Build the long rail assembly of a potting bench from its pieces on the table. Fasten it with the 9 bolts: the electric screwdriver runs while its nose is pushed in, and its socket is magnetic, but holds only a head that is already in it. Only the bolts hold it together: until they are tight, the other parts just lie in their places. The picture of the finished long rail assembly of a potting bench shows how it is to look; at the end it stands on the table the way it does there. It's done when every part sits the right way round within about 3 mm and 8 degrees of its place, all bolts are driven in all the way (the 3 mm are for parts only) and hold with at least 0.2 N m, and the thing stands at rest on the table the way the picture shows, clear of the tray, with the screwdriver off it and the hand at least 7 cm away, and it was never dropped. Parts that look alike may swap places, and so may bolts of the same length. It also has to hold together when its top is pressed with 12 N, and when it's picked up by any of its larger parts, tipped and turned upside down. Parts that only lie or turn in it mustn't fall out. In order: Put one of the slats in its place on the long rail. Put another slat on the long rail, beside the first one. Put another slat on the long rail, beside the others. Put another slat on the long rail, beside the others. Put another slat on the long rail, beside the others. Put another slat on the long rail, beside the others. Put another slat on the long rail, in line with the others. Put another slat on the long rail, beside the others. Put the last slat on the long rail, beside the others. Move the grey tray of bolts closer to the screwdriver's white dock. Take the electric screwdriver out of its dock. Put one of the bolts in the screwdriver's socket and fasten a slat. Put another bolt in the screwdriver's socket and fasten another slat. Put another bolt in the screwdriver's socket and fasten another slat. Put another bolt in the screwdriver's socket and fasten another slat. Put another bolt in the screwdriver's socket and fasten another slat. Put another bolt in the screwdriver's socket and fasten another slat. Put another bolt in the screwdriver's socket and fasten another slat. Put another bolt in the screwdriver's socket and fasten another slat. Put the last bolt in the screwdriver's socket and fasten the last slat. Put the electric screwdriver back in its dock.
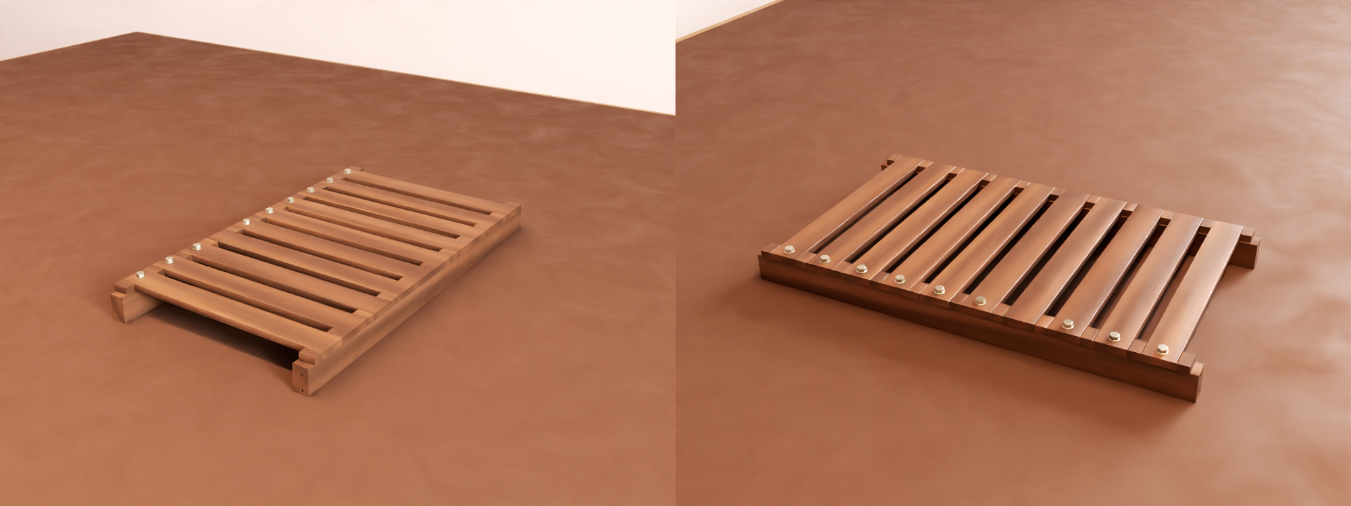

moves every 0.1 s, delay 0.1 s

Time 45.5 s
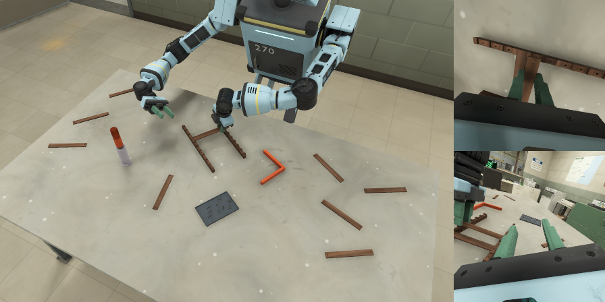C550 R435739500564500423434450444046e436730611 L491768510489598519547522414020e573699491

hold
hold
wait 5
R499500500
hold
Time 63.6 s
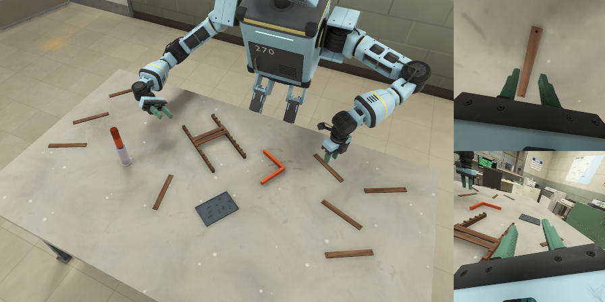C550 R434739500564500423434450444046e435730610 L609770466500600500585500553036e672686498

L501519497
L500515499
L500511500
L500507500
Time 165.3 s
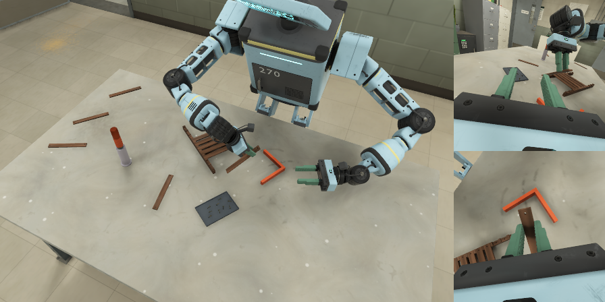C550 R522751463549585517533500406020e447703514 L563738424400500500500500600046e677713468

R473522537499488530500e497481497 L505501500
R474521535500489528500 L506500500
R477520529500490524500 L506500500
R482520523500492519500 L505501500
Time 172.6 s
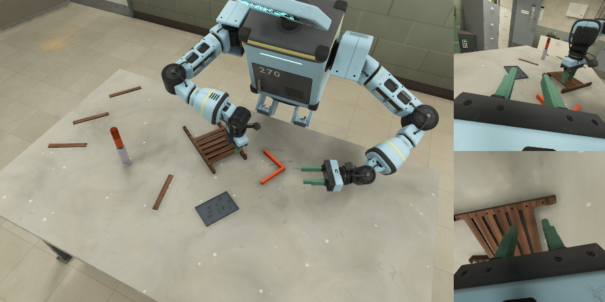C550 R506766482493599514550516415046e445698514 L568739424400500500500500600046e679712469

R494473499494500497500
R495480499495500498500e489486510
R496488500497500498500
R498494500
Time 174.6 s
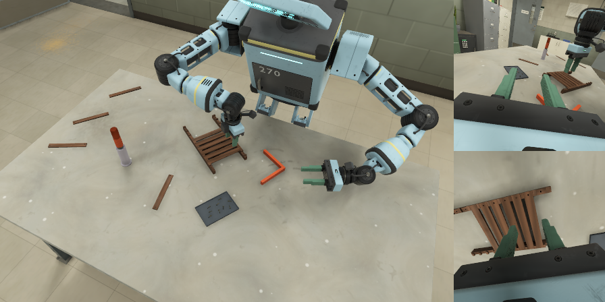C550 R503756481497600506550507414046e440692519 L568739424400500500500500600046e679711469

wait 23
B500499500
B500494500
B499488500
B499481500
B499476500
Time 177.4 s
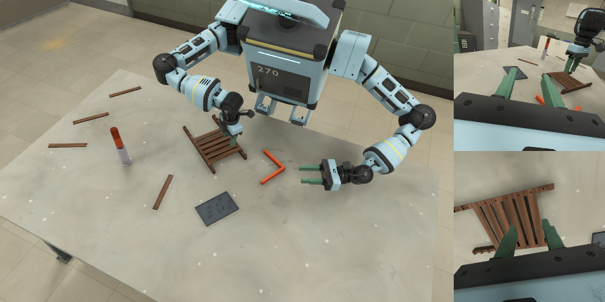C550 R499756483497600507550507414046e436692521 L564739426400500500500500600046e675711471

B499471500
B499468500
B499466500
B499466500
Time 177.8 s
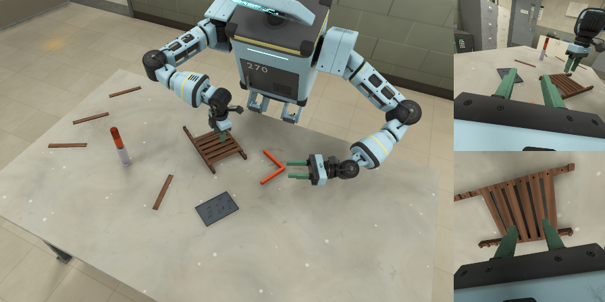C550 R487756490497600506550507414046e424692527 L552739433400500500500500600046e663711478

B499467500
B499469500
B499472500
R500500500 B499477500
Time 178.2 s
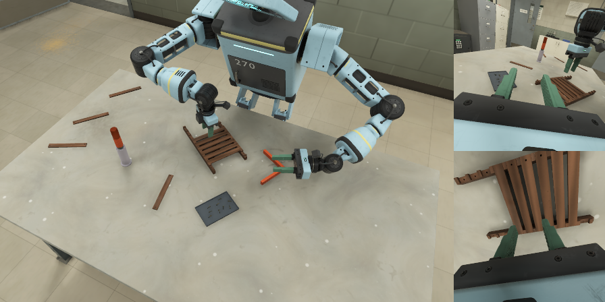C550 R475756496497600506550507414046e412692533 L539739439400500500500500600046e651711484

B500483500
B500490500
hold
hold
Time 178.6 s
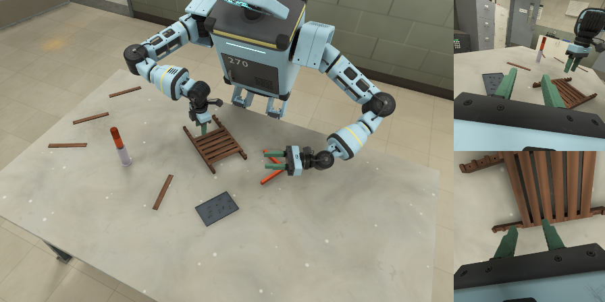C550 R470756498497600506550507414046e407692536 L535739441400500500500500600046e646711486

hold
hold
hold
hold
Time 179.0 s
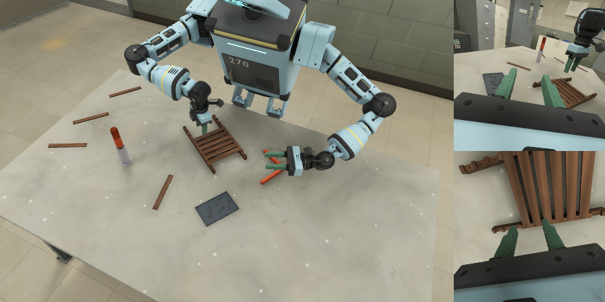C550 R470756498497600506550507414046e407692535 L535739441400500500500500600046e646711486

hold
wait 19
R496500501
R491501503
R481501507
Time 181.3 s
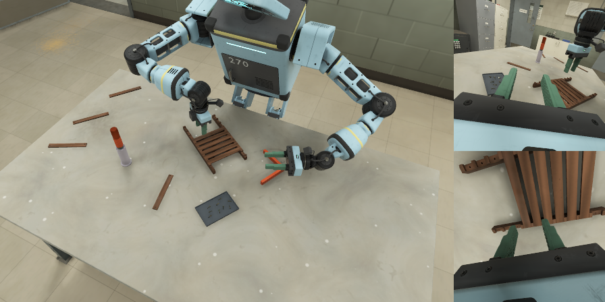C550 R469756498497600506550507414046e406692537 L535739441400500500500500600046e646711486

R471501511500501500500
R462501513499501500500
R455501513499501500500
R452501515499502499500e479492543
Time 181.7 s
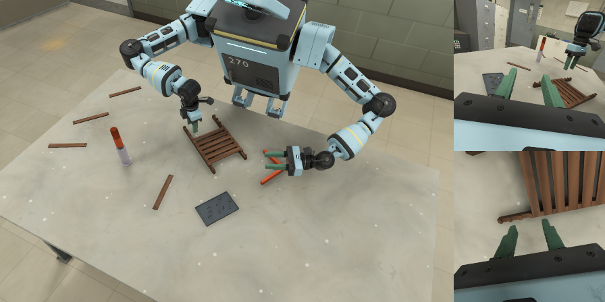C550 R456757503497600506549506413046e397691551 L535739441400500500500500600046e646711486

R452502515
R452502516500501500500
R452502516500501500500
R453503515499502500500
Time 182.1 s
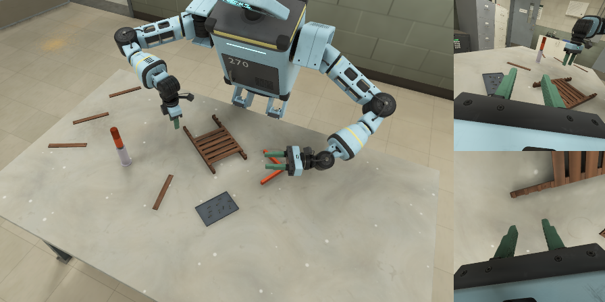C550 R434757510498600505547505412046e390688571 L535739441400500500500500600046e646711486

R453504515e494493537
R452504516
R452503515499501500500
R452502515499502500500
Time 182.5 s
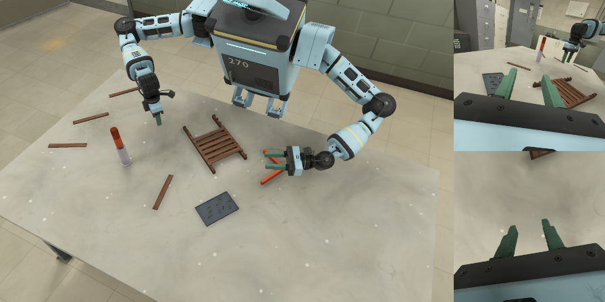C550 R414759516499600504546504411046e388686587 L535739441400500500500500600046e646712486

R452501515
R452501515500501500500
R451501515500502500500
R451501515e502494515
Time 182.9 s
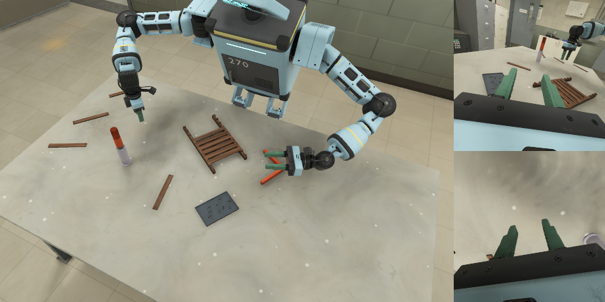C550 R395760522500600503544503410046e388685595 L535739441400500500500500600046e646712486

R452501515499501500500
R452501515499501501500
R453502516499501500500
R452501516499502500500
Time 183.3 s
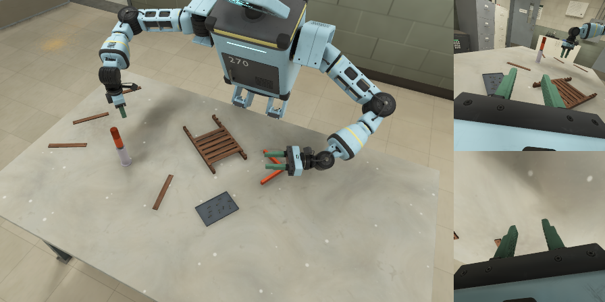C550 R371760529500600502542502409046e389684601 L535739441400500500500500600046e646711486

R453501516
R454501515
R455501515499501501500
R458502515499502500500
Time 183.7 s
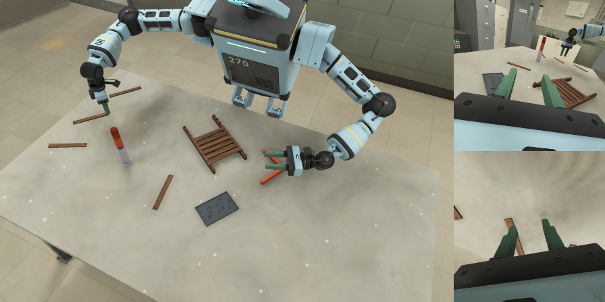C550 R351761536500600502541501409046e389685599 L535739441400500500500500600046e646711486

R461503514e498501486
R470503510
R479500506
R489499503
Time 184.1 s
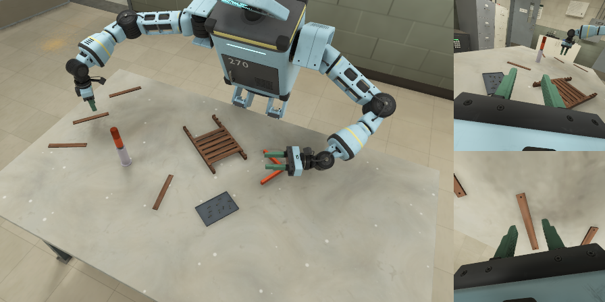C550 R336762541501600501539500408046e388686593 L535739441400500500500500600046e646712486

R497501501500501501500
hold
R500500500
hold
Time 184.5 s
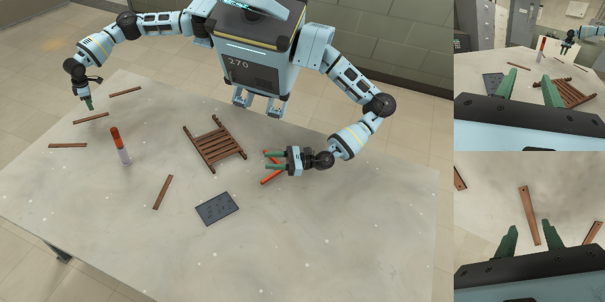C550 R334762542500600501539501408046e388686593 L535739441400500500500500600046e646712486

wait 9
R500501500500500500490
R498504500
R497507499500499500500
R496512498
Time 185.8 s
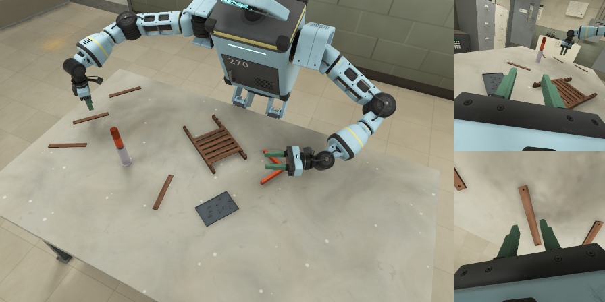C550 R334763542500600501539501408036e388687591 L535739441400500500500500600046e646712486

R494517497
R492521496
R493523496500499500500
R495522497
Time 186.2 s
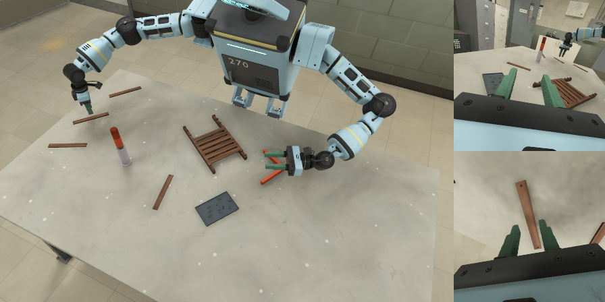C550 R331771540500600501540500408036e389692584 L535739441400500500500500600046e646712486

R496519499
R498515500
R499512499
R499508500
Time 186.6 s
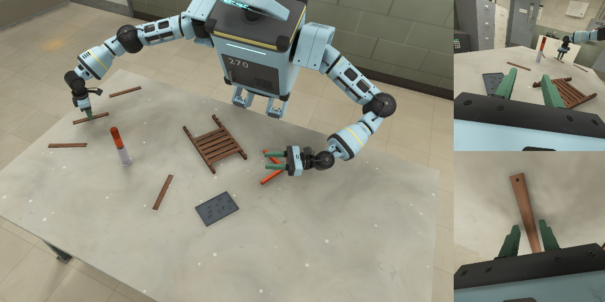C550 R330778540500600501540500408036e390696579 L535739441400500500500500600046e646712486

R499505500
hold
R500501500
R500501500500500500464
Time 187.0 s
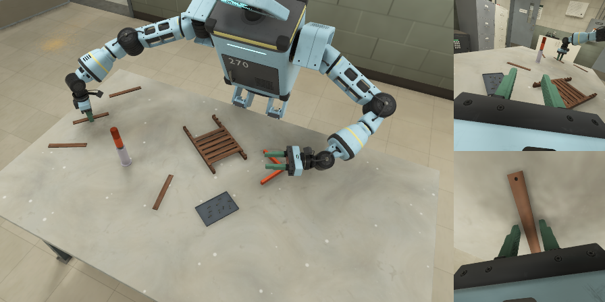C550 R329780540500600501540500408035e390697578 L535739441400500500500500600046e646712486

hold
hold
hold
hold
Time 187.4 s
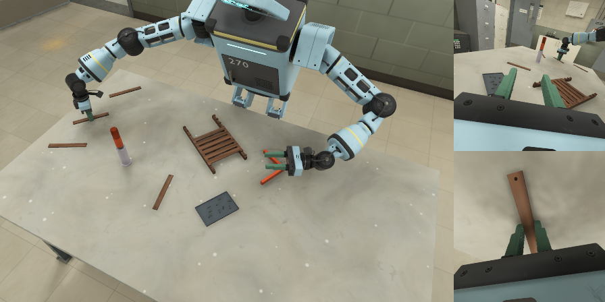C550 R329780540500600500540500409020e390697578 L535739441400500500500500600046e646712486

hold
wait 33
R500499500 L499500500500500500503
R500495500 L496499502499501500500
R500490499 L491499503498503500495
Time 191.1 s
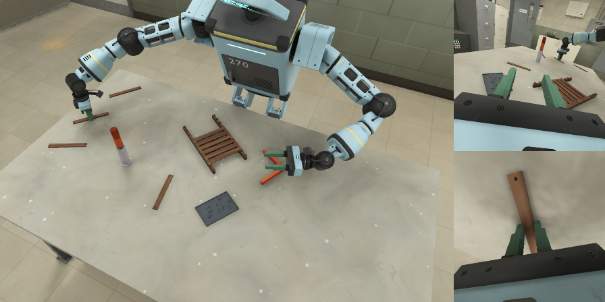C550 R329779540500600501540500408020e390697579 L534739441400500501501501600049e646712486

R502483499499500499500 L486498506497505500500
R507479496497501498500 L481496508497506501500
R515477490495503496500 L477495510496507501500
R525479485493505493500 L474496510495508501500
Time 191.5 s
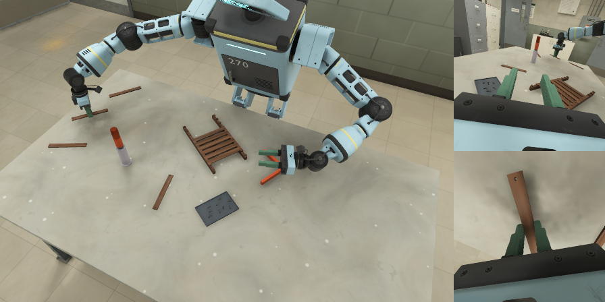C550 R333771538503600497538496408020e389692585 L527737445400499510510506599044e641715482

R535484479491506490500e500489519 L473496510495509500500
R542489475489507488500 L473495510495509500500
R545490472488508487500 L473494510494509501500
R546490473487509486500 L472496511495509501500
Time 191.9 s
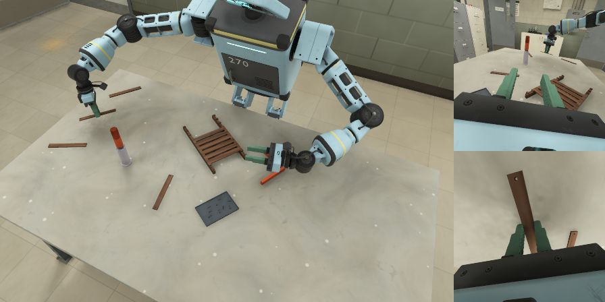C550 R350765528518597481526477406020e389688593 L515735449403500523523514596044e632719476

R546488474487509486500 L472494511495508501500
R547489475488508485500 L473495511495508502500e476503486
R547489474488507484500 L474495511495509502500
R546489473489507484500 L473495511495509502500
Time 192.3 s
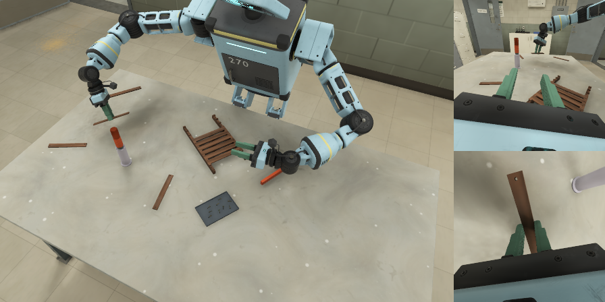C550 R370760517534586461508456410020e389688600 L503733454407499536535522591044e621721470

R546488473489507484500 L473495511495509502500
R546488473489507484500e501499504 L473495511495509502500
R545488474490507484500 L472493511495508502500
R545487473490506483500 L472494511495508502500
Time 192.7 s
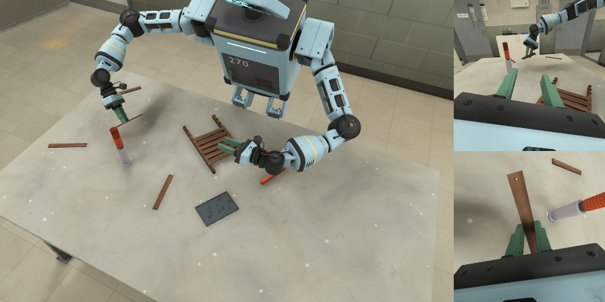C550 R390754505547569445487444418020e390688602 L490730459412500548546530584044e607722466

R545488474490505483500 L474496511496509502500
R545488474490505483500 L474494511496509503500
R544488474491505483500 L474495511496508503500
R544488474491504483500 L474496511496508503500
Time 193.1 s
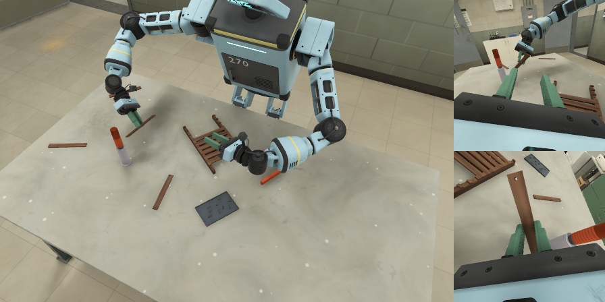C550 R410749494557547433466440428020e390692600 L479728463419500559555537575044e593722463

R545488474491503482500e503523490 L473495510496509503500
R545488474491503482500 L472494510496509504500
R544488476491503482500 L473494510496508504500
R542488479492502483500 L475495510496508503500
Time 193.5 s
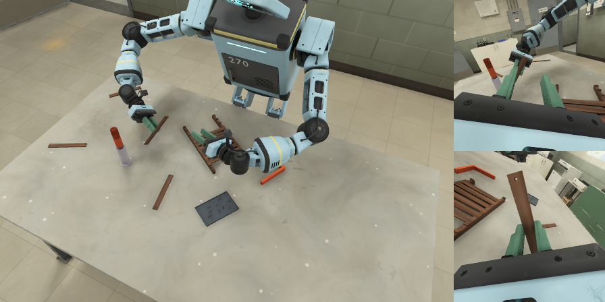C550 R429744483564521426447443438020e393705596 L467726468428499570562545565044e576721462

R537489482493502484500 L478496510496507503500
R530490484494502487500e518540493 L481496508497506503500e472491500
R522494488495501491500 L487498505498504501500
R514496493497500495500 L492499502499503500500
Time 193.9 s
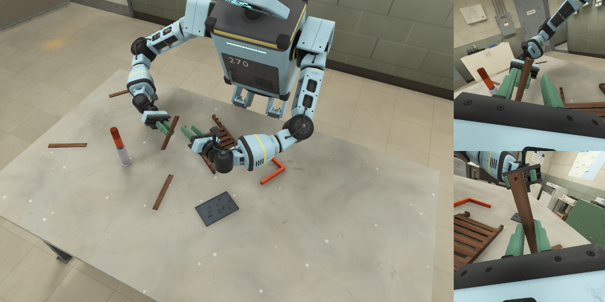C550 R443740476564502423435449444020e399721593 L459725471435500576566549556044e564718463

R506497497499500498500
hold
hold
hold
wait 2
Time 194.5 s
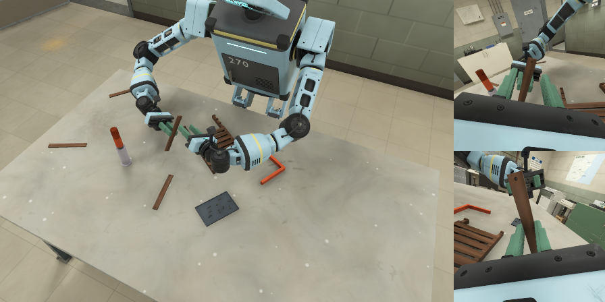C550 R444739475564500423434450444020e400722592 L458724471436500577567550555044e562717463

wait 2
L499500501500500501490
L497502503
L494504506500500500500
L490507508
L487508510
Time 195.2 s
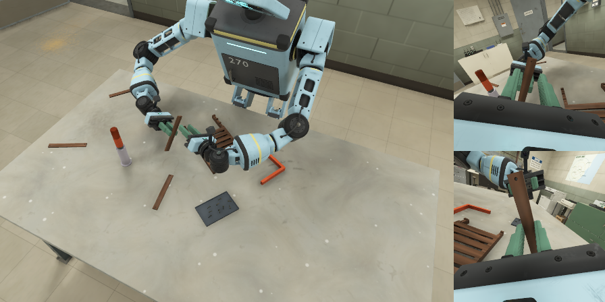C550 R444739475564500423434450444020e400722592 L456726473436500577567550555034e560718464

L486507512
L486506513
L488504512
L492502509
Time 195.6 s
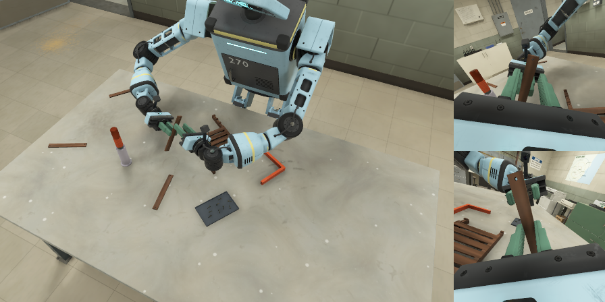C550 R444739475564500423434450444020e400722592 L451728477436500577567550555034e556719466

L495500506
L497500503
L499500501
hold
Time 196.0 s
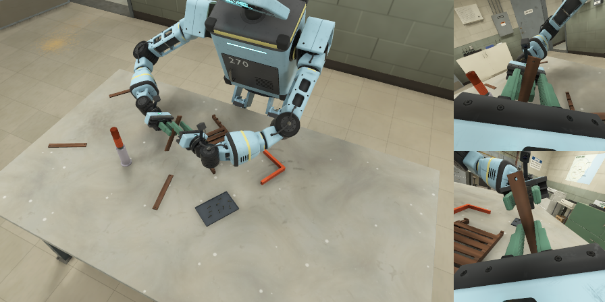C550 R444739475564500423434450444020e400722592 L448729480436500577567550555034e554719468

hold
L500500500500500500466
hold
hold
hold
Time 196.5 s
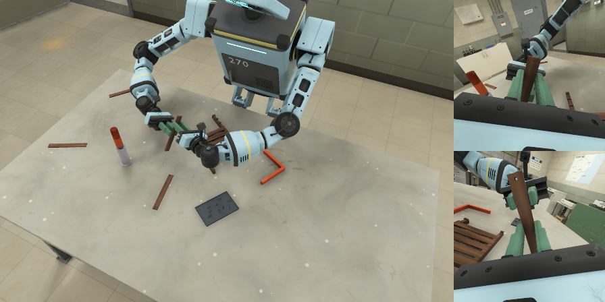C550 R444739475564500423434450444020e400722592 L448729480436500577567550555020e554719468

hold
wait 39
R500500500500500500516
hold
hold
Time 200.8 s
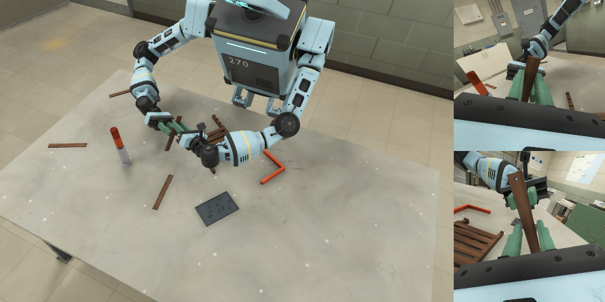C550 R444739475564500423434450444036e400722592 L448729480436500577567550555020e554719468

hold
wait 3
Re503505501 L501500500
R498499502500500500510 L502500499
R495499506e503504507 L504501496
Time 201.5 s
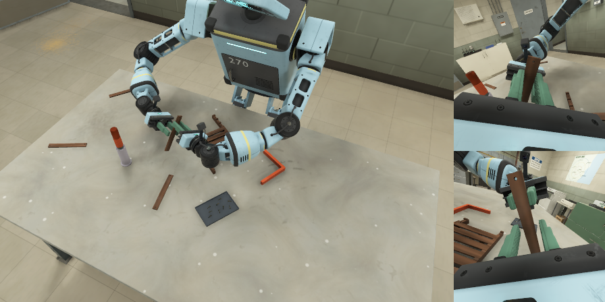C550 R444739476564500423434450444042e401723593 L449729480436500577567550555020e554720467

R491498509 L507501493498500500500
R490500513e504503514 L513504493494501500500
R489499515 L519507494489502500500
R492501513e504502513 L526513495482503501500
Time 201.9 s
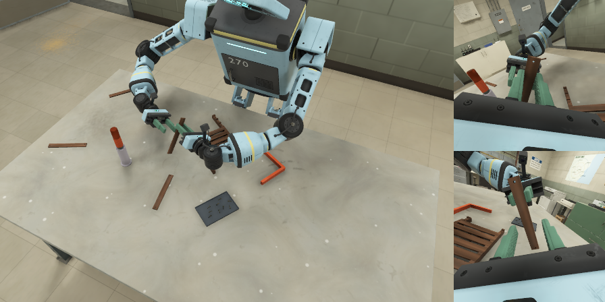C550 R440739480564500423434450444046e402724597 L453730478437505577567553552020e557719466

R493500509 L532517497475504501500
R495500506 L536521500470506501500
R496499505e503503505 L538523502468508500500
R496500504 L539523501468511500500
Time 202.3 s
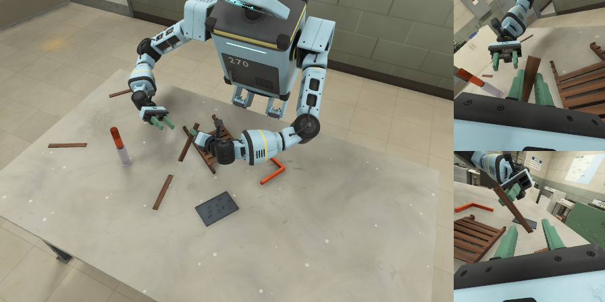C550 R437739484564500423434450444046e403724602 L469739477443539572569570517020e574713458

R496500504 L539523501468513499500e528477487
R496500504e503504504 L539522501469515498500
R496500505 L539521500470516497500
R497500504 L540521499471518496500
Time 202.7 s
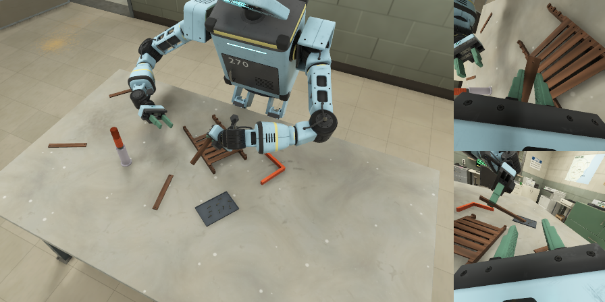C550 R436739486564500423434450444046e404725604 L486749478458571557569565469020e585704454

R497501504e505504504 L540521498472519495500
R496501504 L539521498474520494500
R496501504 L538520498476520493500
R496500504e504505503 L532521498480517493500
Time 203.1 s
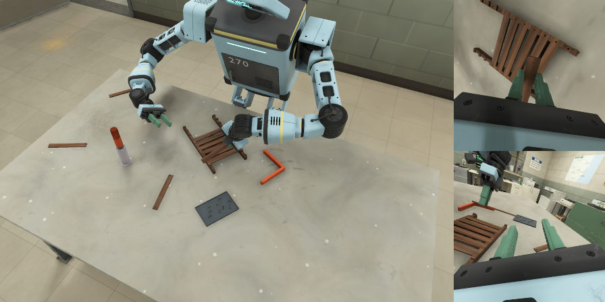C550 R434739488564500423434450444046e405726606 L503758477479592533558539428020e591696452

R497500504 L524520498485513494500
R498500503 L515519499491508495500
R497499502e504504502 L508517500495505497500
R498500502 L503513500
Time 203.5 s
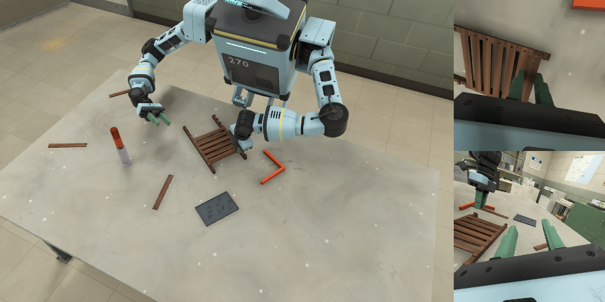C550 R433739489564500423434450444046e407728607 L511766476489597520549523416020e591696452

R499500501 L501508500499500500500
Re503504500 L500504500
hold
hold
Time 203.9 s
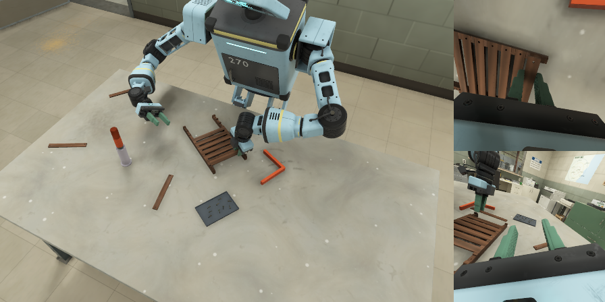C550 R432739489564500423434450444046e408730607 L511769476489598519549522415020e591698452

hold
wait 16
L499503500501500501500
L498507500503500502500
L499510501504500502500
